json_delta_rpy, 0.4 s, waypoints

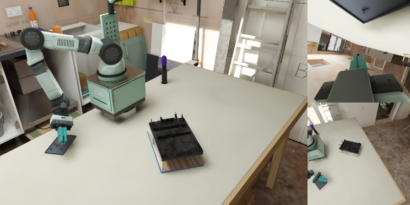R 105 -435 98, 77 -51 -38, 33 83 -44, 6. Camera 1074 -874 838, -59 64 -50, 75 66 -3

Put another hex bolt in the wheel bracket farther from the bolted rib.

{"arm": {"position": {"x": 104.9, "y": 1.2, "z": 18.9}, "rotation": {"roll": -20.7, "pitch": 9.7, "yaw": 19.1}, "grip": 0.00}}
